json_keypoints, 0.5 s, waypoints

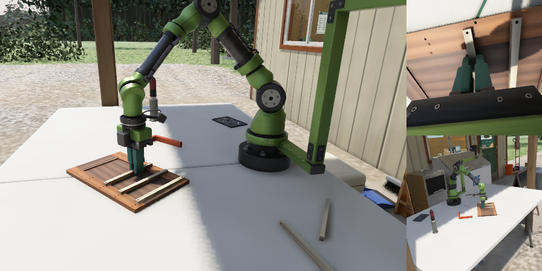R 406 27 26, 0 0 -100, -62 78 0, 10. Camera 393 787 382, -22 -92 -33, -97 22 2
{"arm": {"points": [406.1, 27.4, 146.0, 415.0, 15.4, 26.0, 396.4, 38.8, 26.0]}}

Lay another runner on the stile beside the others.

{"arm": {"points": [407.3, 27.9, 155.0, 412.6, 19.3, 35.0, 401.1, 36.1, 35.0]}}
